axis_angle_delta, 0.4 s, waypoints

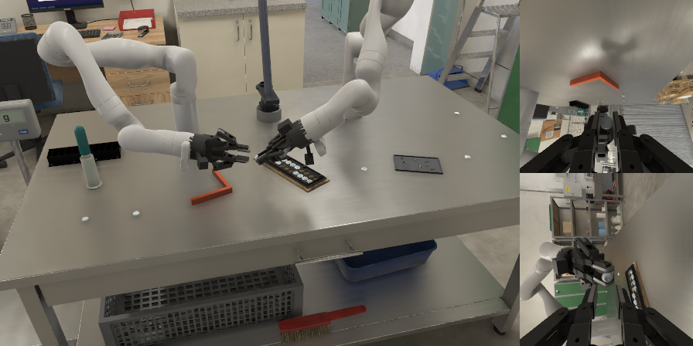R 499 -198 144, 25 95 -17, -5 -16 -99, 26. L 526 -135 141, -21 -79 -58, 97 -26 0, 18. Camera 1579 -364 778, -82 17 -54, 21 98 -2

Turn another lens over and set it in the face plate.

right position: 0.8 2.3 -0.6; rotation: -0.76 -0.16 -0.63 0.3
left position: 0.0 0.0 0.0; gripper: 1.3
